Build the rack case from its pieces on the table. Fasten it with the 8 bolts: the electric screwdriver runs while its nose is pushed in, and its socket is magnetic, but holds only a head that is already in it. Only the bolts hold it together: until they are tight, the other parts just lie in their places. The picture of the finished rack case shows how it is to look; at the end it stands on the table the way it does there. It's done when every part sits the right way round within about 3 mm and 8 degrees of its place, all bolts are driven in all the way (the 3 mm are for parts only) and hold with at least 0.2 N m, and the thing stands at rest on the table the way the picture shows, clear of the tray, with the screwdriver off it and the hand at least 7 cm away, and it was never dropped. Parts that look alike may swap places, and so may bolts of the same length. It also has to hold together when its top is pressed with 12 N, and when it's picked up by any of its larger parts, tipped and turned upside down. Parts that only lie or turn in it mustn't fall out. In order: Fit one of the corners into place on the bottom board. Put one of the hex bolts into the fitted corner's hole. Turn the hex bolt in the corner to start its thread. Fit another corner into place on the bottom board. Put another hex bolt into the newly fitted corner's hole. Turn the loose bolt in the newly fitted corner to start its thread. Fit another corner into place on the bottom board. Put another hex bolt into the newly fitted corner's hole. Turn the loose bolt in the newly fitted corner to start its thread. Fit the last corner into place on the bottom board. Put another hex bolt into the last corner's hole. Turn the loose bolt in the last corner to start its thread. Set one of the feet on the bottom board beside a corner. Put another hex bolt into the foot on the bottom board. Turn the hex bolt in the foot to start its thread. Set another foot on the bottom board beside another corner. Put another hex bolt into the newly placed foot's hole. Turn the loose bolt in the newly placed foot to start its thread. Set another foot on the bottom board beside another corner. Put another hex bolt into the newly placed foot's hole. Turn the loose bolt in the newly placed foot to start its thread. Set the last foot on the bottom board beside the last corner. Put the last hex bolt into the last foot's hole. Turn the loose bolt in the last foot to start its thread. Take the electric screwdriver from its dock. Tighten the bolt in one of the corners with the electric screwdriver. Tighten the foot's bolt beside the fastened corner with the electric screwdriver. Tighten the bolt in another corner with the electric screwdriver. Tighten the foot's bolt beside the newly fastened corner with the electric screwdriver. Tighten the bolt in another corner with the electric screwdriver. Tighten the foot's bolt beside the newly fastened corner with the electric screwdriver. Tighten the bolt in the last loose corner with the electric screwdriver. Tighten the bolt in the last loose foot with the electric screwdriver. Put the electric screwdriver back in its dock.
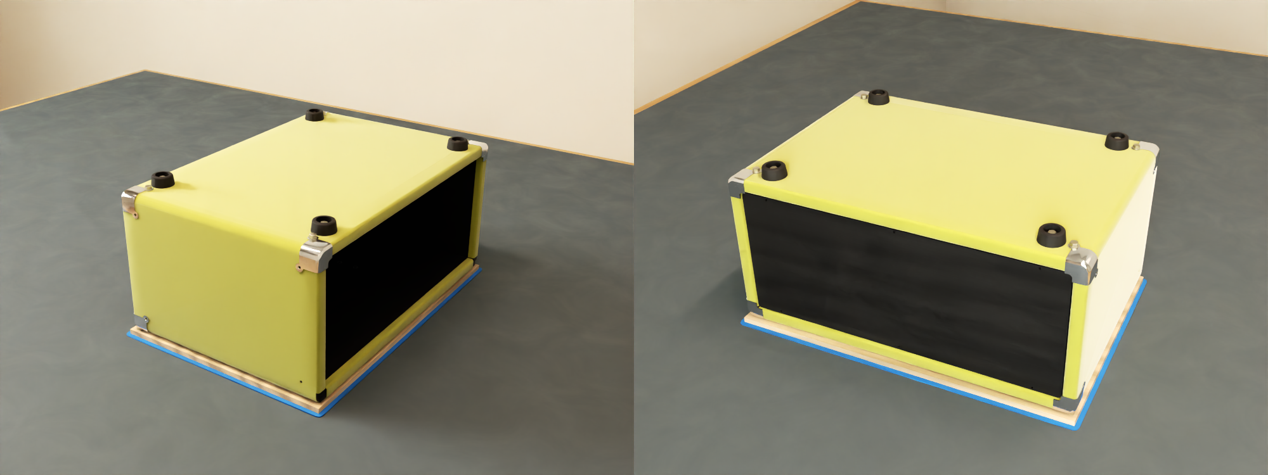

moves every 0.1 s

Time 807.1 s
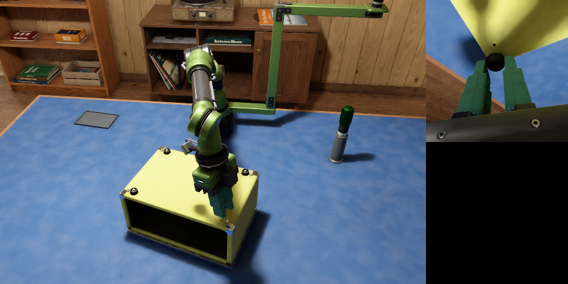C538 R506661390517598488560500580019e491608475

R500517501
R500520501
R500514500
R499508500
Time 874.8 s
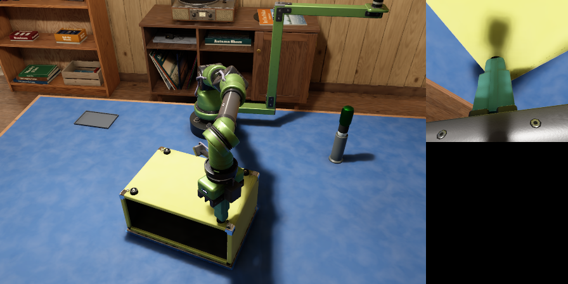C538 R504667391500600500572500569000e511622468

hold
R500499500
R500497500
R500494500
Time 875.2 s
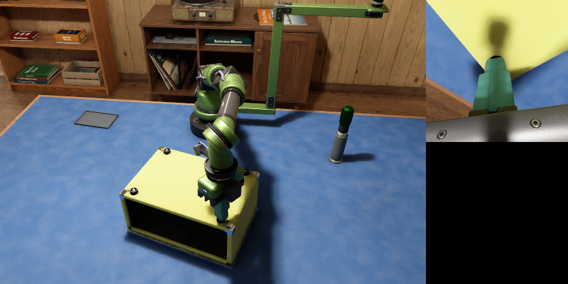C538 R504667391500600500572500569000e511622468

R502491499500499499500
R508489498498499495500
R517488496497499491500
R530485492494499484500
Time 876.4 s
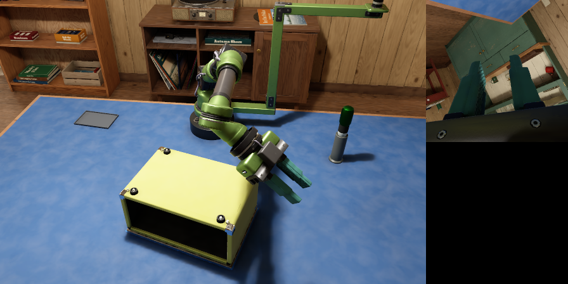C538 R544634377574557464560468574030e511609475

R521446486489510470540e507485513
R514446486490512470527
R505448485492515470500
R496452485494517470500
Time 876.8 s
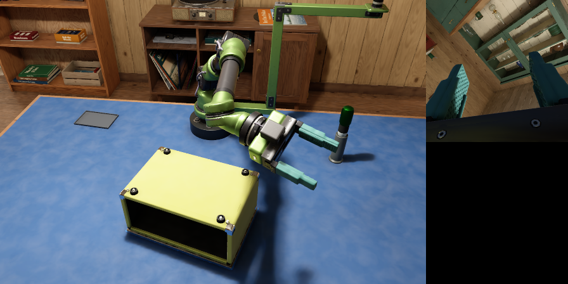C538 R550608370580508441555451568072e513603481

R489457485497519470500
R482467487502522469500
R475478491506524469500e510484522
R472495495512525470500
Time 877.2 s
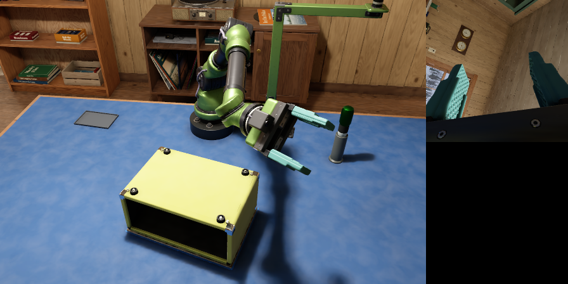C538 R541596365553480417546425548072e516596488

R471512500518524472500
R477530508523521474500
R484543515527518477500
R494549520528513481500
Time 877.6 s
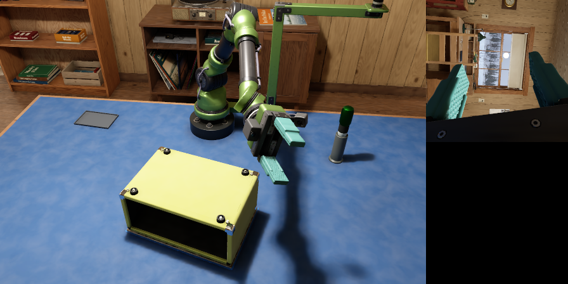C538 R533610370520499402522403505072e519589500

R503550525527508484500
R511549529526505487500
R516546532524503489500
R519543535522500490500
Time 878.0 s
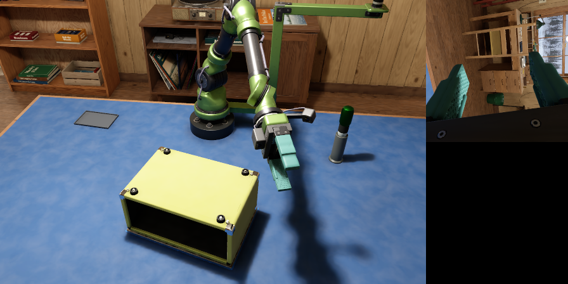C538 R538631383517531407501405468072e518584508

R520539537522498491500
R522534538521497491500
R524531539519497492500
R524527539517496493500
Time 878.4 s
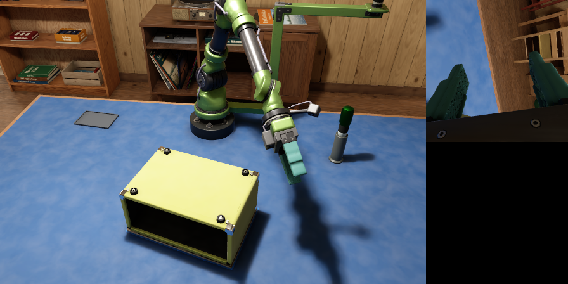C538 R548646400526554420491419442072e512581512

R523523539516496493500
R521520538515496493500
R520519539514495493500
R520516539513495493500e481498502
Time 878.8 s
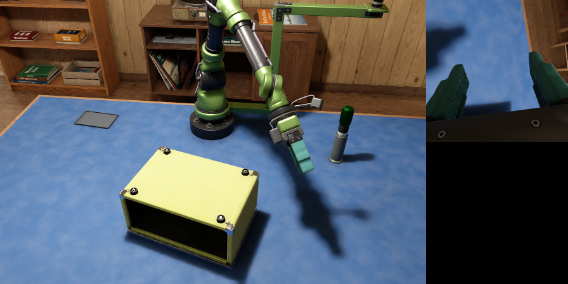C538 R557655417537567435488435425072e505579515

R521515540514494493500
R523513542514494492500
R525510544514493492500
R525508547514493491500
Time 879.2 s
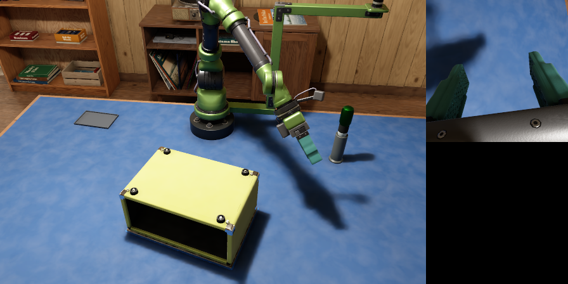C538 R566660433549572451488450414072e499578516

R524506549514492491500
R523503551514492490500
R523500553514492489500
R523498555514492489500e493498507
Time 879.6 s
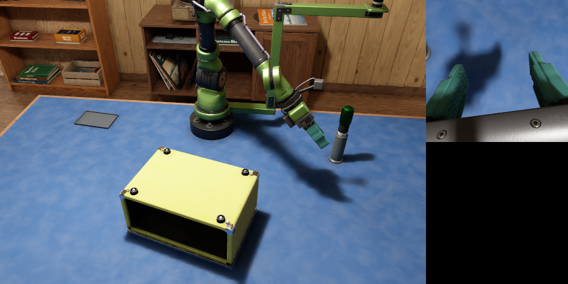C538 R578661458566571475493473404072e494578518

R522497556514491489500
R520494554514492488500
R518492549513493488500
R516492542510494490500
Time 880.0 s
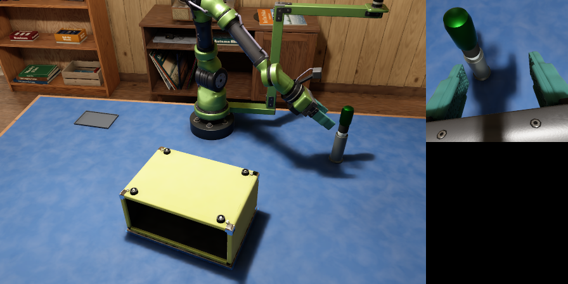C538 R587658480579561496500493400072e490578520

R514493534508495491500e482507481
R511497522506497494500
R510501512503498497500
R507502505501499499500
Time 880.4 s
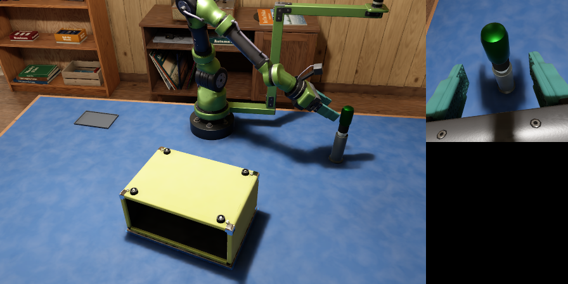C538 R592658489584555503504499400072e485580512

R504502502
hold
hold
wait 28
R501500500500500500488
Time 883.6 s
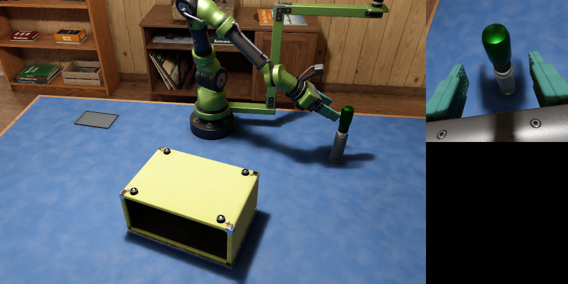C538 R592658489584555503504499400072e486581511

R506503500
R512507500
R516509499
R517510499500500500495
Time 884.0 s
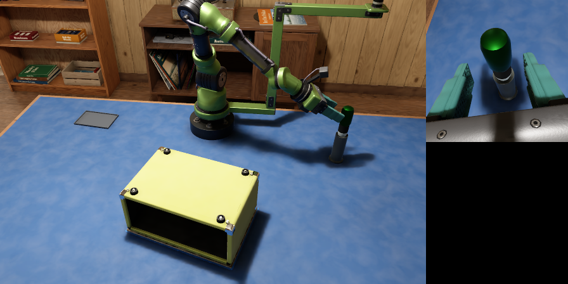C538 R597660488584554503504499400060e487584503

R515510500e501521465
R512508500e495529459
R511508501e490543450
R511508501e490556446
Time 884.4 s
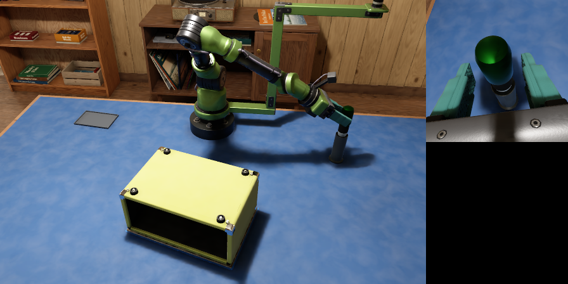C538 R603665489584555504505499400056e486597485

R508505500e495545462
R504503500
R502501500
hold
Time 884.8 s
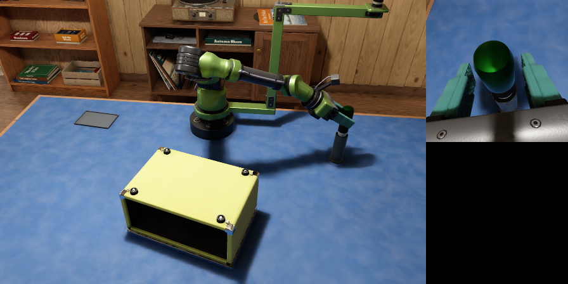C538 R605666489584554503504499400056e485609475

hold
R500501500500500500460
R500501500500500500460
R500500500501500500460
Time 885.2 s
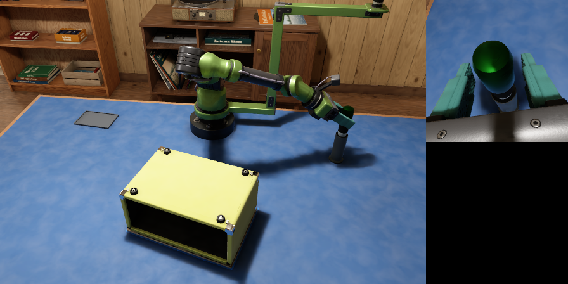C538 R605666489584554503504499400056e485609475

hold
R500500499500500500500
R500500500499500500460
hold
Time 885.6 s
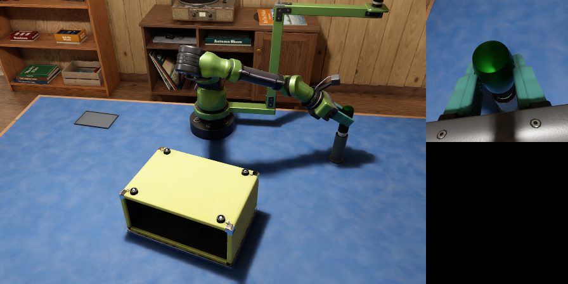C538 R605666489584554503504499400037e485609475

R500500500500500500500
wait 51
R500499500
R500497500
R500489500
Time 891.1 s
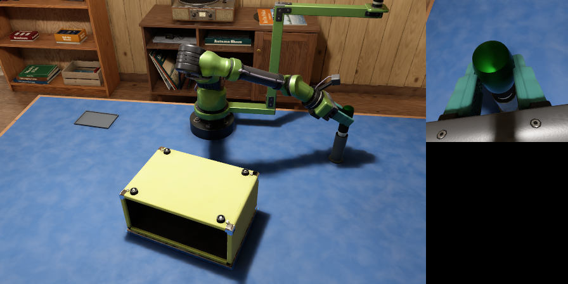C538 R605666489584554504504500400037e485608476

R500480499e496485512
R500468499
R499457500
R499452499500500499500
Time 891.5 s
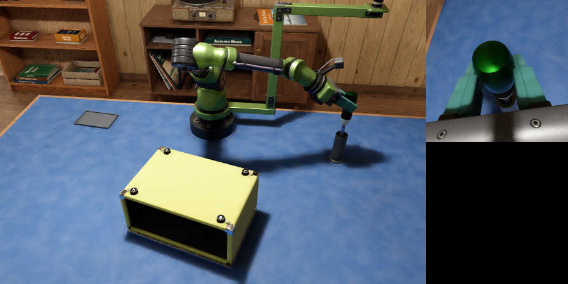C538 R605650488584555503504499400037e481605479

R501452495500501498500
R505458486500503496500
R508466474500506493500
R510475462499509490500
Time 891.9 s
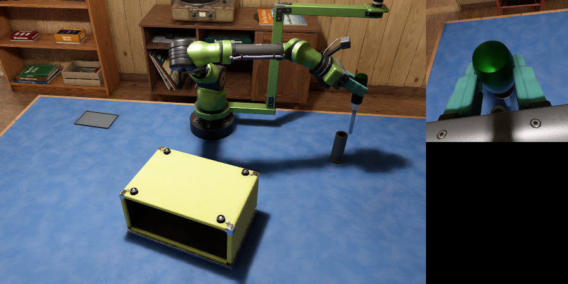C538 R607634480588548497498499400037e479606478

R511483452497511488500e500497503
R508486447495510487500
R504487445494509486500
R497488445493508487500
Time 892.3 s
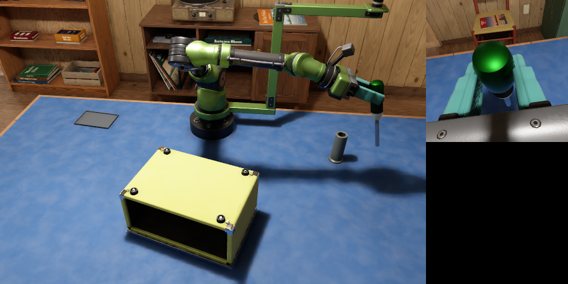C538 R610628457594530481483493402037e479605480

R490488449492505488500e492507497
R485488454492503490500e490507497
R482489459492501491500e495490510
R477489464491499493500
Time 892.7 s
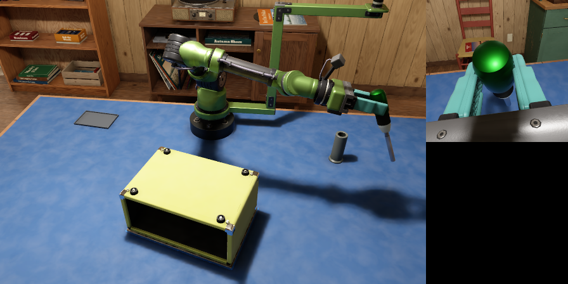C538 R603623438596513476478483404037e477604481

R469490466490496495500
R462493471490494498500
R456497477492492502500
R452500483495491505500
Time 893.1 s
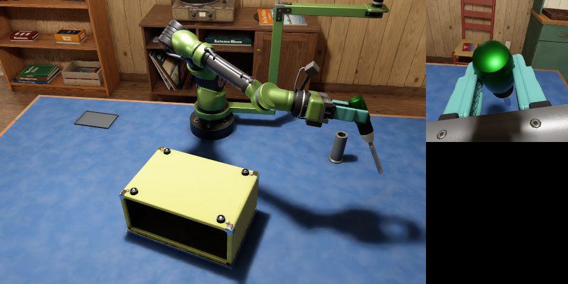C538 R585621427598511484488471405037e474598488

R450503488498491508500
R448505492501492510500
R447506496503494512500
R446505500505495512500
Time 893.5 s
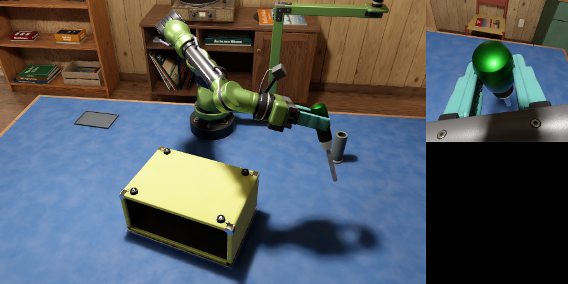C538 R561624424596528495503473404037e472593495

R446503504507497513500
R447502506509499513500e494494514
R450501508510500512500
R455500508510501510500
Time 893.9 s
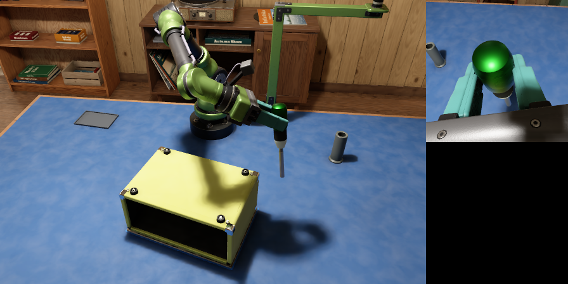C538 R538625427589546501507488401037e470590501

R463498507509502508500
R473498505507502506500
R484500504504501504500
R492502503502501502500
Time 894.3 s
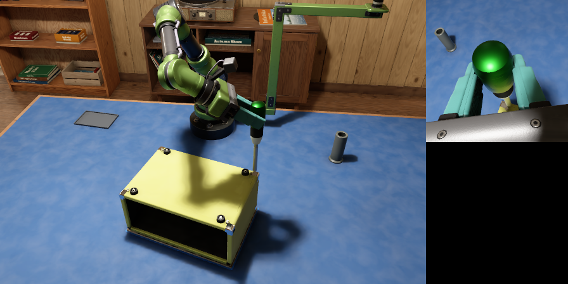C538 R527625430584553503505498400037e470588505

R496502502
hold
hold
hold
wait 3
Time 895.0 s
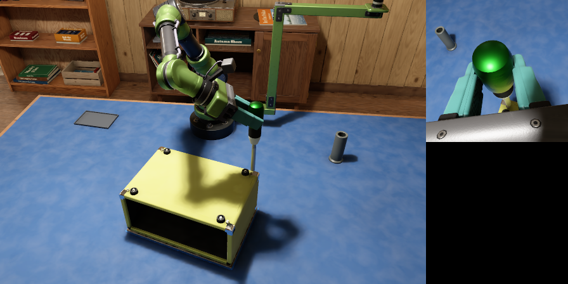C538 R527626430584554503504498400037e469588505

hold
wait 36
R499501501
R499504502
R499505502
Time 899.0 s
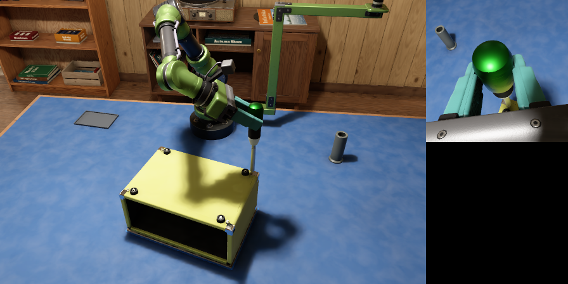C538 R527627430584553503504498400037e469588506

R500503501
R500501500
hold
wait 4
R500500500
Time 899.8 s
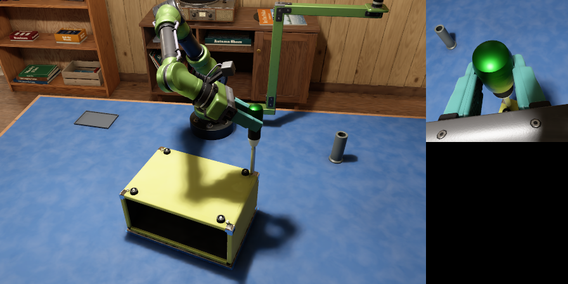C538 R527628431584554503504498400037e469588506

R500502500
R500505500
R499507501
R499509501
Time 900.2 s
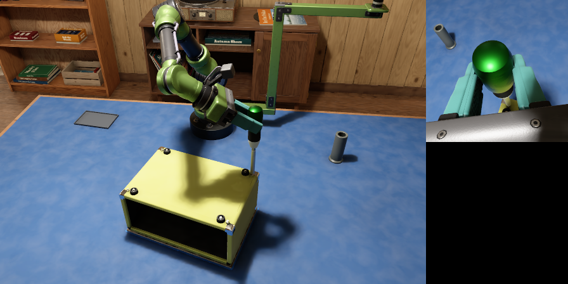C538 R527629431585553502504498400037e469588506

R499509500
R499507500
hold
R501508502
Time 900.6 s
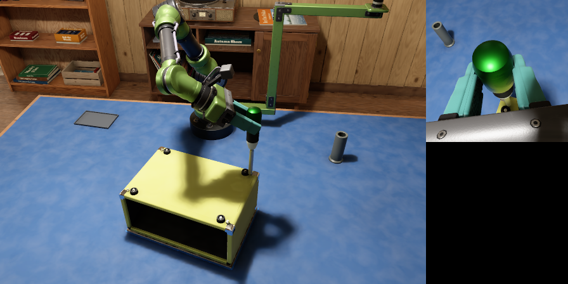C538 R526630431584554502504498400037e469588506

hold
R501507501
R499506501
hold
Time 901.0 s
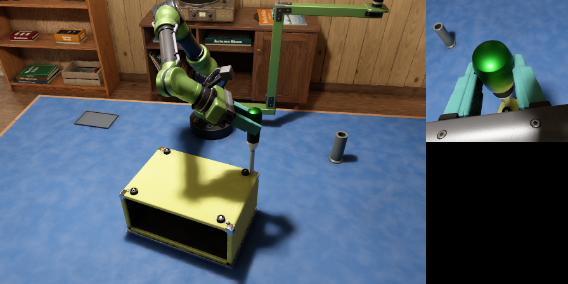C538 R526630431585553502504498400037e469588506

R500505499
R500506499
hold
R501506500
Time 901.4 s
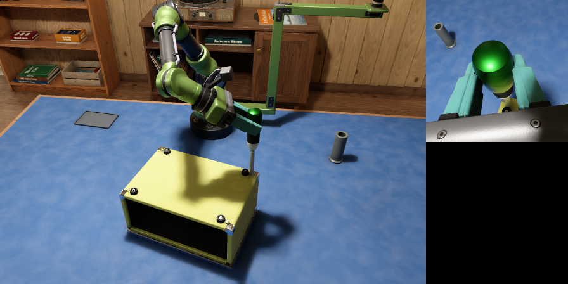C538 R526631431585553503504498400037e469588506

R501506501
hold
R500506501
hold
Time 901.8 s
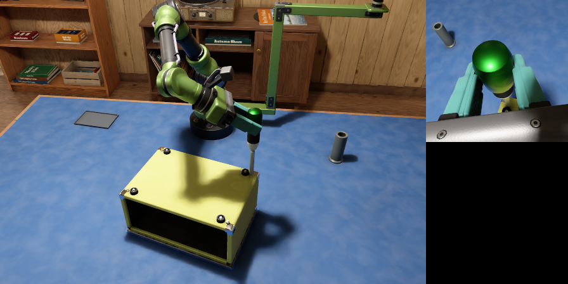C538 R526631431585553502504498400037e469588506

R500506501
R499506501
R499506500
hold
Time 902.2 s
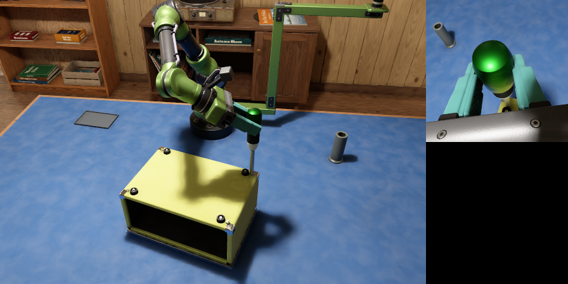C538 R526631431585553503504498400037e468588506

R500506500
hold
hold
R500506500
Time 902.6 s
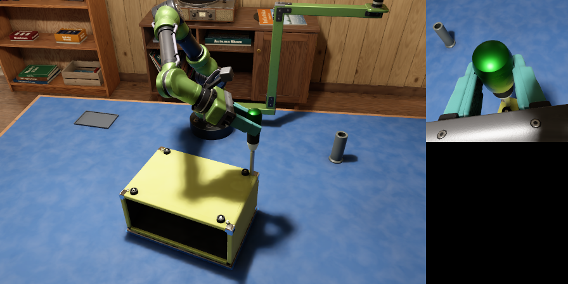C538 R526631431585553503504498400037e468588506

hold
R500506500
hold
R500506501
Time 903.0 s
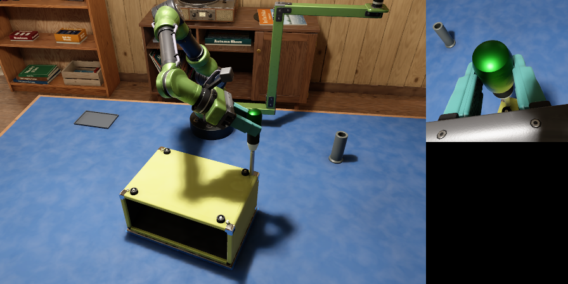C538 R526631431585553503504498400037e468588506

hold
R500506500
R500506500
hold
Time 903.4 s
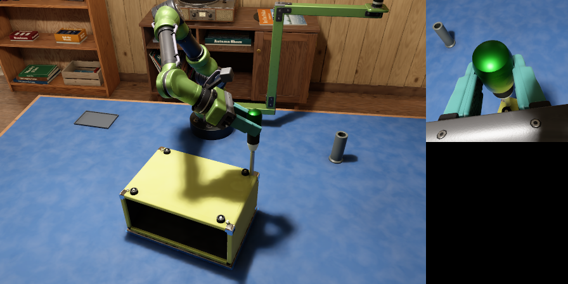C538 R526631431585553503505498400037e468588506

hold
hold
hold
hold
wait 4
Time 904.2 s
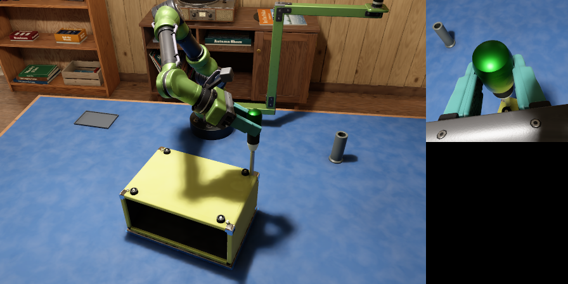C538 R526631431585553503504498400037e468588506

Re548485498
hold
hold
hold
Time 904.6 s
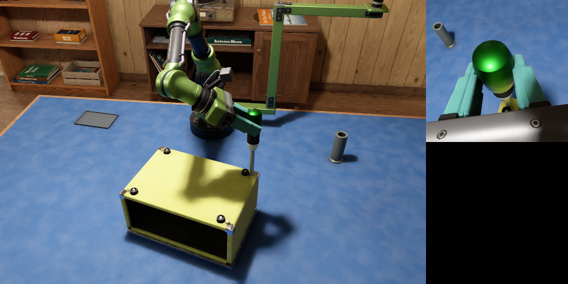C538 R526631431585553503504498400037e480584505

hold
hold
hold
hold
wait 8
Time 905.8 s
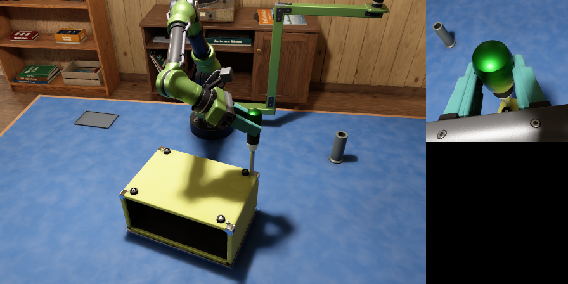C538 R526631431585553503504498400037e481584505

hold
hold
hold
hold
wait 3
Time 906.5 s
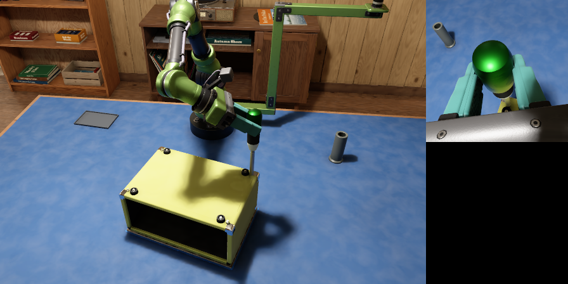C538 R526631431585553503504498400037e481584505

hold
hold
hold
hold
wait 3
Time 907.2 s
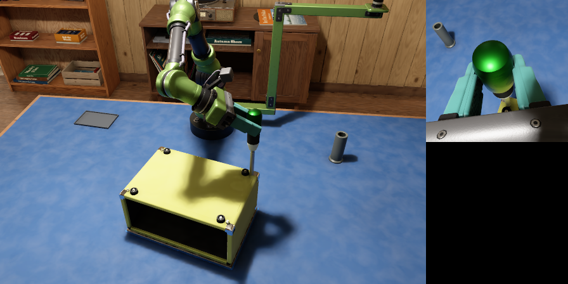C538 R526631431585553503504498400037e481584505

hold
hold
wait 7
R500505501
R500501500
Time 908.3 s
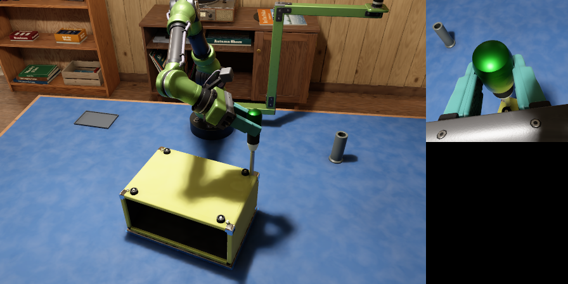C538 R526631431585553502504498400037e481584505

R500497499
R500495499
R500494500
R498487500
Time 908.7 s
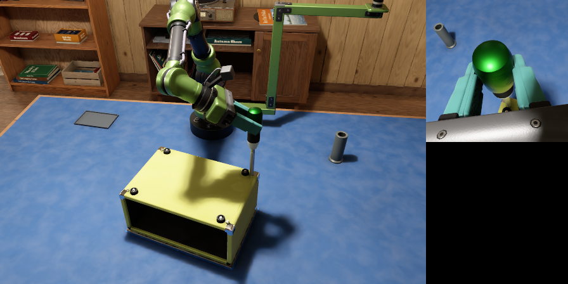C538 R526629431585553503504499400037e481584505

R496484500501500500500
R494486501
R492491502501500499500
R492495501
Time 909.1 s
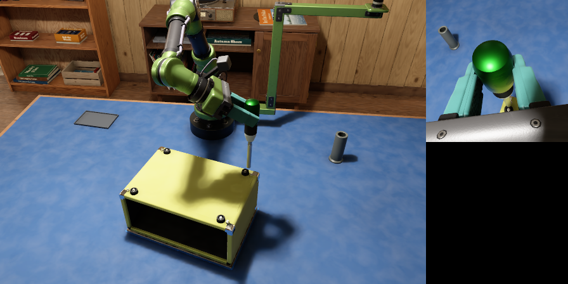C538 R524624431585553503504500400037e481584506

R494497501
R496499501501499500500
hold
R500500500500500500500
